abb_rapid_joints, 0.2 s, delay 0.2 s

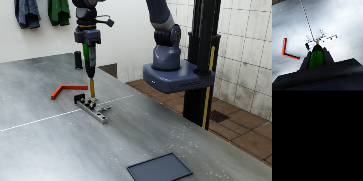R joints -27 37 67 0 76 15, 516 234 957, -1 0 -100, -21 98 0, 36. Torso joints 430. Base. Camera 699 1122 1218, -35 -85 -39, -92 38 0
MoveAbsJ [-27.1,36.9,67.5,0.0,75.9,14.7], vmax, fine, tool0;
g_MoveTo 36.4;
Set_torso [430.0];
Set_base [0.0,0.0,0.0];

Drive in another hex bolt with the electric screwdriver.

MoveAbsJ [-27.5,37.4,66.7,0.0,76.1,14.9], vmax, fine, tool0;
g_MoveTo 0.2;
Set_base [0.0,-0.2,0.0];
